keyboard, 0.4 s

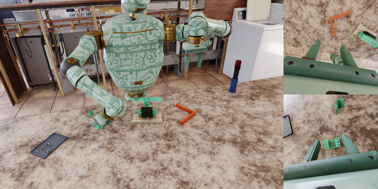R -252 589 773, -56 70 44, 61 0 79, 60. L 248 351 900, 1 100 0, -98 1 -21, 56. Base. Camera 1392, -2 49 87, 100 5 0

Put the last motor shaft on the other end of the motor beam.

L> d28 f14 w5 q9 l1 x21
